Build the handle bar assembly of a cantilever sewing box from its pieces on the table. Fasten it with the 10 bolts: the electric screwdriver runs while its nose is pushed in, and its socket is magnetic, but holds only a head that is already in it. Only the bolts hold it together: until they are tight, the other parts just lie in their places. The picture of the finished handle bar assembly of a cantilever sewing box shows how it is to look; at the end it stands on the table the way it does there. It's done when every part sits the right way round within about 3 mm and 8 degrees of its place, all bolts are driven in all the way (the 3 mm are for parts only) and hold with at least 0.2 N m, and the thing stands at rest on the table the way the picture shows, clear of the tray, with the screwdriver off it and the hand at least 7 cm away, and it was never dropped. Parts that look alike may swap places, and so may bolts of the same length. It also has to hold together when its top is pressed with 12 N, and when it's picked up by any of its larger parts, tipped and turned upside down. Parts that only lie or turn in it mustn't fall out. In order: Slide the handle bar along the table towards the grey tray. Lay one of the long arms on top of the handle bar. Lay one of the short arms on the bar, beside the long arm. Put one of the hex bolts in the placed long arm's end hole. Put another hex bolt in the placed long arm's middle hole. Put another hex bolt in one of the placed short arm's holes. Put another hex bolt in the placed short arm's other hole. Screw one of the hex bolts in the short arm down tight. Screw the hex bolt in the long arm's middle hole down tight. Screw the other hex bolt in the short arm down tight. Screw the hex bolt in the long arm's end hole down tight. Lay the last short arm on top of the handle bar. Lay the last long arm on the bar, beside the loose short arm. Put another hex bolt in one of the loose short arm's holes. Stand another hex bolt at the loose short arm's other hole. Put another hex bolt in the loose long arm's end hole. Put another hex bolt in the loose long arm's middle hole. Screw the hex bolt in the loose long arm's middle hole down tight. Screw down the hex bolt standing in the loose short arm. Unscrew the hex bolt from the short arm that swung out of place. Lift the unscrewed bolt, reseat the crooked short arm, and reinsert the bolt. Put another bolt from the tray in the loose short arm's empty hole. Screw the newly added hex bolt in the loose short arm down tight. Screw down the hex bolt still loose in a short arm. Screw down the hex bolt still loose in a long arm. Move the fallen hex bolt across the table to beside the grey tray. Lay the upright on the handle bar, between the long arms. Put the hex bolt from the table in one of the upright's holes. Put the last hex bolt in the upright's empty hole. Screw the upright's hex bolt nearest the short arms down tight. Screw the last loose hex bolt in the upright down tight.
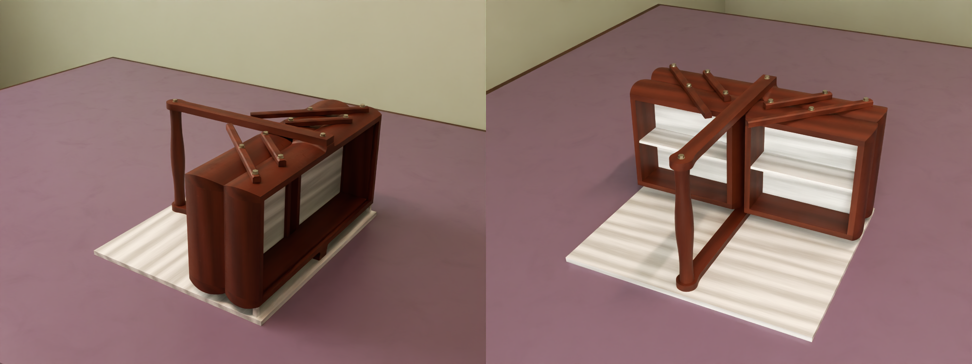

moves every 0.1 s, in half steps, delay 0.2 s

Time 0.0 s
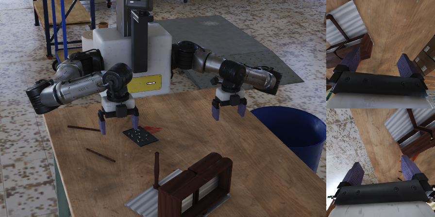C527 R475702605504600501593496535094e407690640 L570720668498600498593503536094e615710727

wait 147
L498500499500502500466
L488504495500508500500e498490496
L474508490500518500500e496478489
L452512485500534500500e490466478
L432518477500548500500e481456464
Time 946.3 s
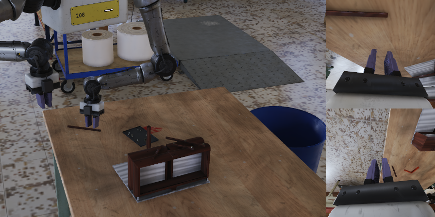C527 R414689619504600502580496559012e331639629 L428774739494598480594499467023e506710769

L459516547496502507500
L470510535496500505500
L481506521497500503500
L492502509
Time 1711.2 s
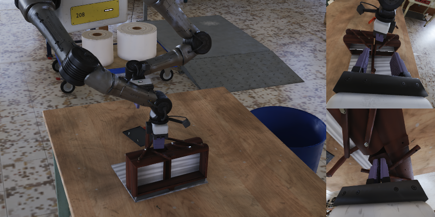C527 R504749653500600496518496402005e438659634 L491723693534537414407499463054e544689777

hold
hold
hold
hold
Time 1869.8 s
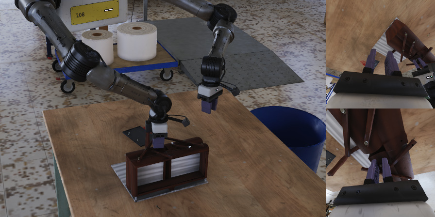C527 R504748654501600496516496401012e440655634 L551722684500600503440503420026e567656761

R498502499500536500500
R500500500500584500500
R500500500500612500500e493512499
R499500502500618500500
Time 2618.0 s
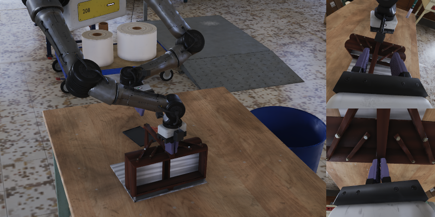C527 R518747645503600501590496544006e441670633 L495722678551538423417500444054e536684763

R501500498501620498500e489520512
R501500498501618498500
R501500498500618500500
R500500500499566502514
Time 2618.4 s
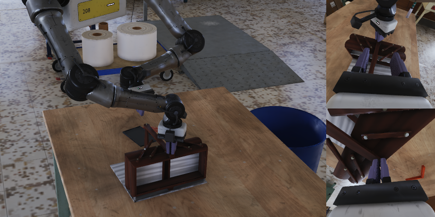C527 R518747643503600498585496448006e439675636 L495722678552537423417500444054e536684763

R500500500500472500504e505490491
R500500500498404499500
R498500499498382499500
R498500499500378500500
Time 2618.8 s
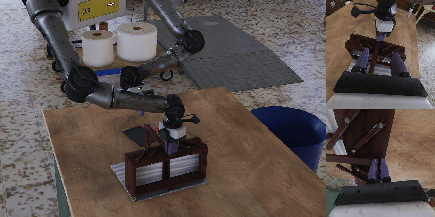C527 R517747643503600498581496442006e439674636 L495722678551537423417500444054e536684763

R501500498500380500500e513474485
R501500498500380500500
R501500498500380500500
R500500500500380500500e512478489
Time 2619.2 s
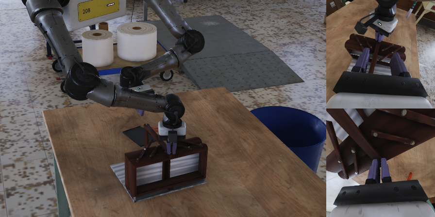C527 R519747644504600501596496528010e441670633 L495722678551537423417500444054e536684763

R500500500500382500500
R500498497500380500500
R500500500500380500500
R500500500500382500500e514478493
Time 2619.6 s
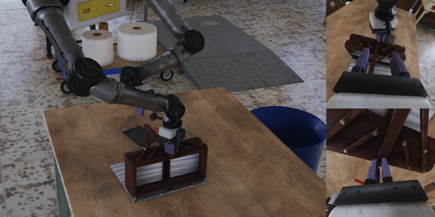C527 R518747646502600504527496596010e443666631 L496722678552537423417500444054e536684763

R500500503500382500500
R500500500500380500500
R499500502500380500500
R500500500500382500500e512482495
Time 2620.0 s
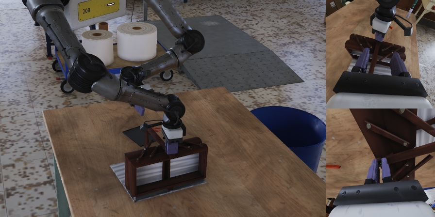C527 R516747647499600504442496581010e446662629 L496722678552537423417500444054e536684763

R501498498500382500500
R500498500500380500500
R499500502500380500500
R499502502500382500500e511484499
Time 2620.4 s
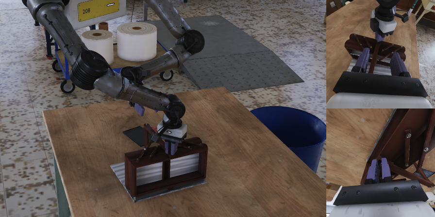C527 R515747646496600501400496505010e448658628 L495722678551537423417500444054e536684763

R500500500500382500500
R501498498500380500500
R500500500500380500500
R502500501500380500490e510486501
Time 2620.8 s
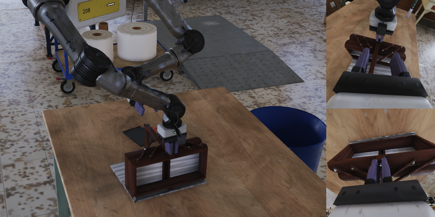C527 R515747644497600498434496425010e449656628 L496722678552537423417500444054e536684763

R502500501500382500500
R501500498500408500500
R499500502500454500500
hold
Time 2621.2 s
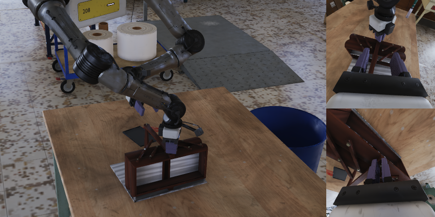C527 R516747643500600496509496400006e451654628 L495722678551537423417500444054e536684763

hold
hold
hold
hold
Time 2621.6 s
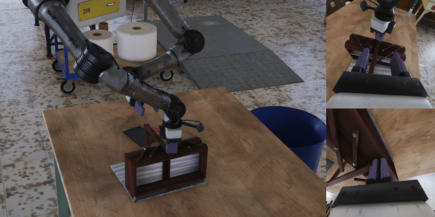C527 R516747643500600496515496401006e451654628 L495722678551537423417500444054e536684763

hold
hold
hold
hold
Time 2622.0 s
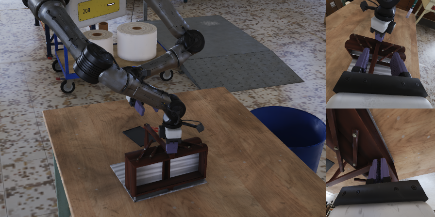C527 R516747643500600496515496401006e451654628 L495722678551537423417500444054e536684763

R500500500500504500500
R500500500500540500500
R500500500500588500500e496504499
R500500500500612500500
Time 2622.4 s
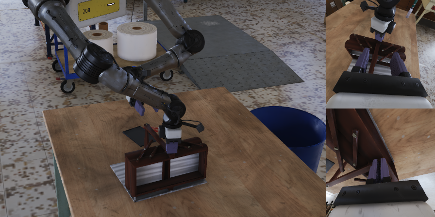C527 R516747643500600496510496401006e451654628 L495722678551537423417500444054e536684763

R499500502500618500500
R499500502501620498500e493508499
R499500502501620498500
R500502503502620501500
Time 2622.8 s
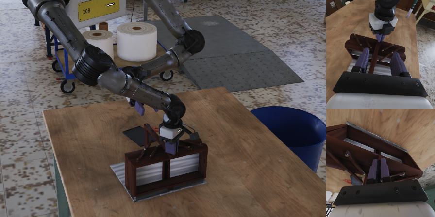C527 R515747644497600498425496434006e449656628 L496722678551537423417500444054e536684763

R500500503502618501500
R500500503500618500500e493510502
R500500503501620498500
R500500503501620498500
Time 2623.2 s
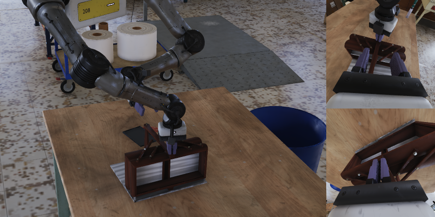C527 R515747646496600501401496517006e448659629 L495722678551537423417500444054e536684763

R502500504501620498500e493514505
R502500504500620500500
R503500503503618500500
R503500503501618498500
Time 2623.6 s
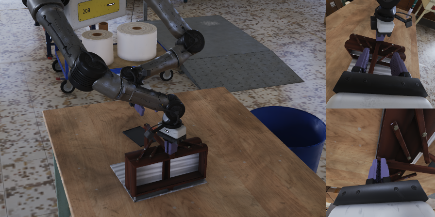C527 R516747647498600503443497582006e446662629 L495722678551537423417499444054e536684763

R503500503501620498500e492516503
R503500503501620498500
R504500501501620498500
R503500500498618499500e491518511
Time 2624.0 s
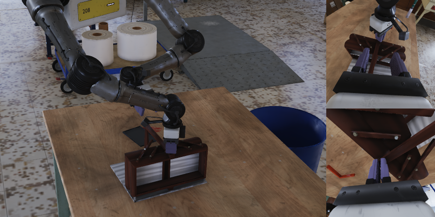C527 R518747646501600504528496596006e443666631 L495722678551538423417499444054e536685763

R503500500498618499500
R503500500501620498500
R503500500501620498500e491518511
R501500498498618499500
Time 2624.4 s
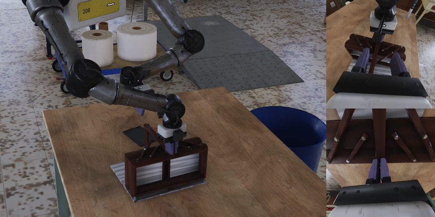C527 R518747644504600501596496528006e441671633 L495722678551538423417500444054e536684763

R501500498498618499500
R501500498500620500500e491522513
R501500498500614500515
R501500498500540500504
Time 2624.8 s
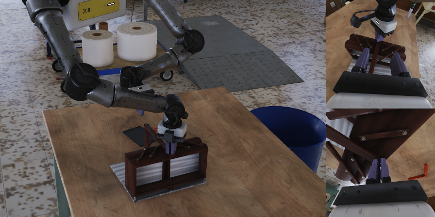C527 R518747643504600498588496452006e439675636 L495722678551538423417500444054e536684763

R498500499500444500500
R498502499500392500500e510476482
R500500500500380500500
R500498500500380500500
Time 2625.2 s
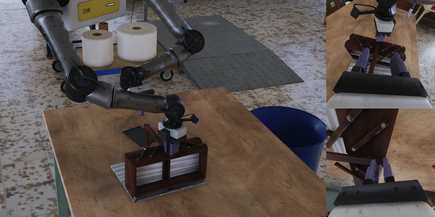C527 R518747643504600498591496458010e440674635 L495722678551537423417500444054e536684763

R499500502500380500500
R500500500500382500500e512476486
R500500500500382500500
R501498498500380500500
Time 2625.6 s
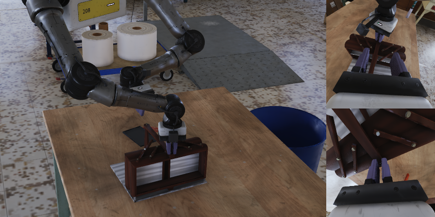C527 R518747645504600501594496535010e442669632 L495722678551537423417500444054e536684763

R500500500500380500500
R500500500500382500500e512478492
R500500500500382500500
R503498500500380500500
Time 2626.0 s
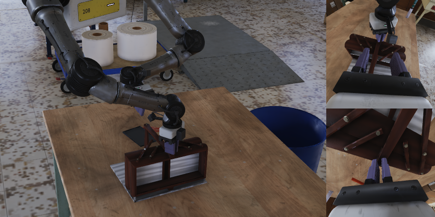C527 R518747646502600504521496598010e444665630 L495722678552537423417500444054e536684763

R500500503500380500500
R500500500500380500500e512480495
R498500499499380502500
R501500498500382500500
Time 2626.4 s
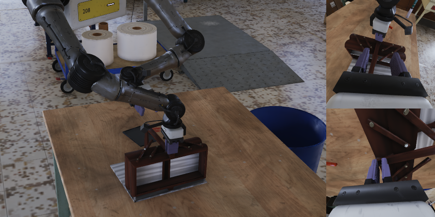C527 R516747647499600504436496577010e446661629 L495722678551537423417500444054e536684763

R499500502500382500500
R499500502500380500500e511482496
R501500498500380500500
R501500498500382500500
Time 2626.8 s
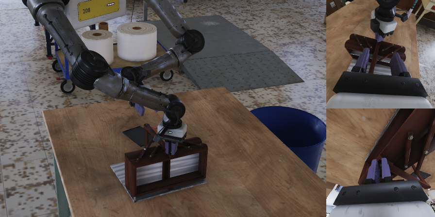C527 R515747646497600501401496510010e448658629 L495722678551538423417500444054e536684763

R500498500500382500500
R500498500500380500500e510484498
R500500500500380500490
R500500500500380500500
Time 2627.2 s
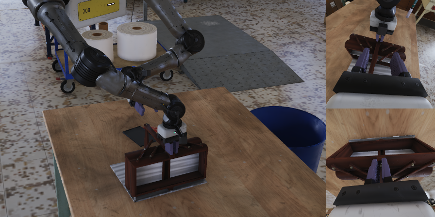C527 R515747644497600498430497428010e450655628 L495722678551538423417500444054e536684763

R500500500500384500500
R500500500500422500500e506490500
R500502500500468500500
hold
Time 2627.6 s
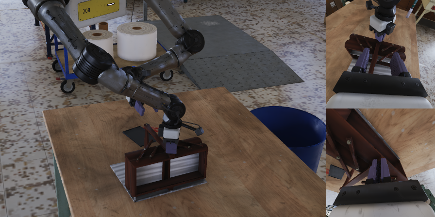C527 R516747643500600496508496400006e451653628 L495722678551537423417500444054e536684763

hold
hold
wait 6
R500502500500516500500
R500500500500560500500
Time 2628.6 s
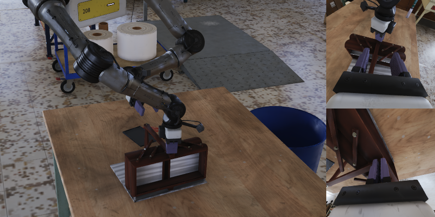C527 R516747643500600496515496401006e451653628 L495722678551537423417500444054e536684763

R500500500500600500500
R500500500500618500500e493508499
R500500500500620500500
R500500500500618500500
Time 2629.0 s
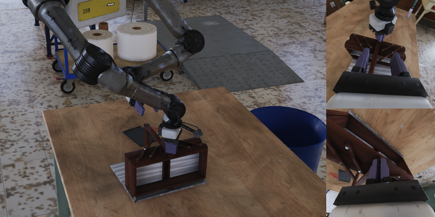C527 R515747644497600497444496417006e450655628 L495722678551537423417500444054e536684763

R499500502500618500500e493510502
R499500502500620500500
R502500501500620500500
R502500501500620500500e493512502
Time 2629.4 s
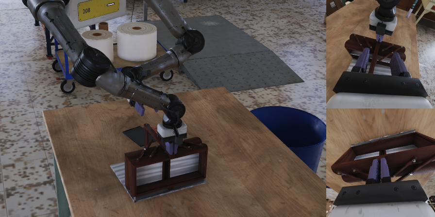C527 R515747646496600500400497492006e448657628 L496722678552537423417500444054e536684763

R502500501501620498500
R502500501501618498500
R502500501500618500500e493514505
R502500501500620500500
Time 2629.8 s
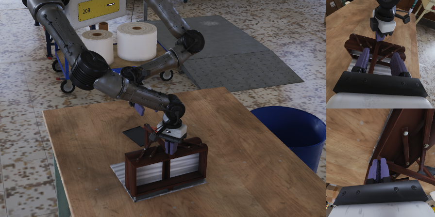C527 R516747647498600503431497573006e446661629 L495722678551538423417500444054e536684763

R502500501501620498500
R502500501501618498500e490514505
R502500501501620498500
R502500501500620500500
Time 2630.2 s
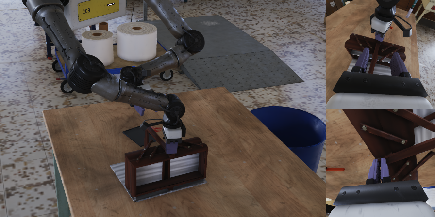C527 R517747646501600504503496600006e444664630 L495722678551537423417500444054e536684763

R502500501500618500500e492518506
R502500501501618498500
R502500501501620498500
R502500501500620500500e491518511
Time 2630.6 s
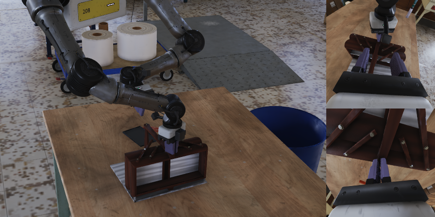C527 R518747645504600502586496551006e442668632 L495722678551538423417500444054e536685763

R502500501500620500500
R500500500500618500500
R500500500498618499500e489520512
R500500500498620499500
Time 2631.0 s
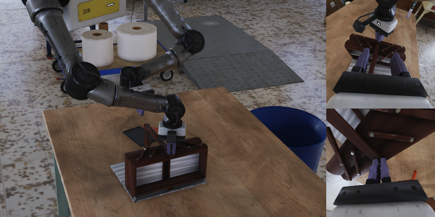C527 R518747644503600499597496475006e440673634 L495722678551538423417500444054e536684763

R500500500500590500514
R500500500500500500504
R500500500500418500500e508480485
R500500500500386500500
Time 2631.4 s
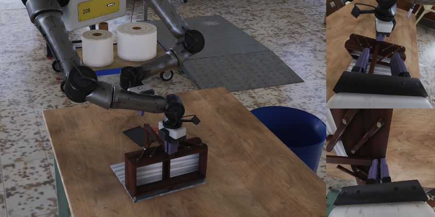C527 R517747643502600497572496431006e439676636 L495722678551538423417500444054e536684763

R500500500500382500500
R500500500500380500500
R500500500500380500500e512474486
R500500500502380501500
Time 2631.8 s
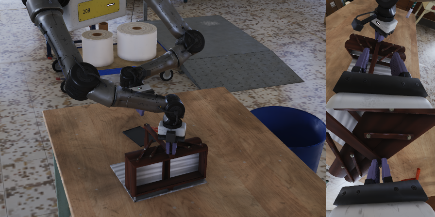C527 R518747644504600500599496511010e441671633 L495722678551537423417500444054e536684763

R500498497502380501500
R500500500500382500500
R500500500500382500500e511478491
R502500501500382500500
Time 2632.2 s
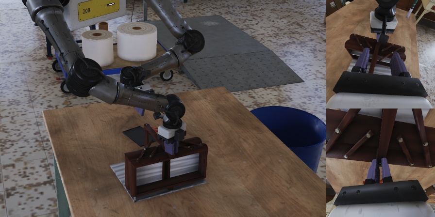C527 R518747646503600503544496590010e443667631 L495722678551537423417500444054e536684763

R503498500500380500500
R499500502500380500500e511482494
R498500499500380500500
R500500500500382500500
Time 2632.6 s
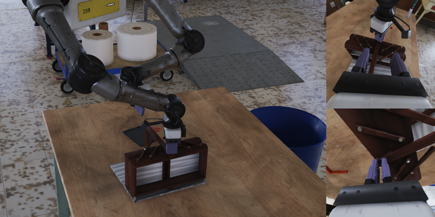C527 R517747647500600504467496594010e445662630 L495722678551538423417500444054e536684763

R500500500500382500500
R500500500500382500500e511482496
R501500498500382500500
R501498498500380500500
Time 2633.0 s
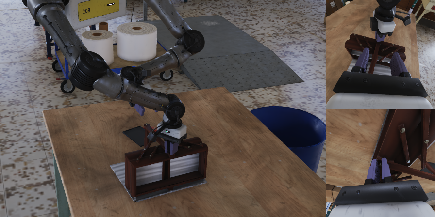C527 R515747646497600502403496523010e447659629 L495722678552537423417500444054e536684763

R499500502500380500500
R500500500500380500500e511484499
R500500500500382500500
R501500498500382500500
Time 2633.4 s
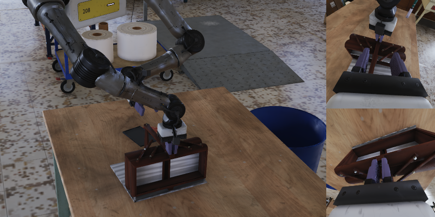C527 R515747645497600498421496438010e449656628 L495722678552537423417500444054e536684763

R499500502500382500490e508488499
R500500500500380500500
R501498498500394500500
R499500502500440500500
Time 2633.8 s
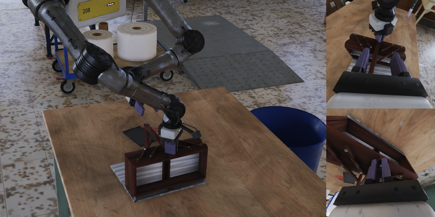C527 R516747643499600496498496400006e451654628 L495722678551537423417500444054e536684763

R499500502500482500500
hold
hold
hold
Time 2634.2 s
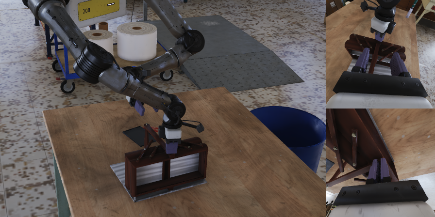C527 R516747643500600496514496401006e451653628 L495722678551537423417500444054e536684763

hold
hold
hold
hold
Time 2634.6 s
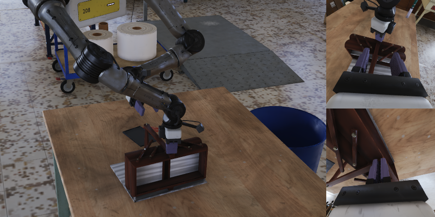C527 R516747643500600496514496401006e451654628 L495722678551537423417500444054e536684763

hold
hold
hold
hold
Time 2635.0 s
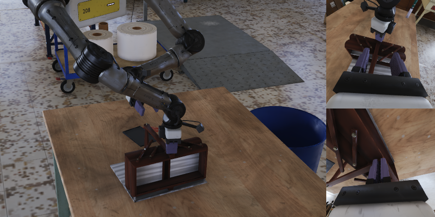C527 R516747643500600496514496401006e451654628 L496722678551537423417500444054e536684763

hold
hold
hold
hold
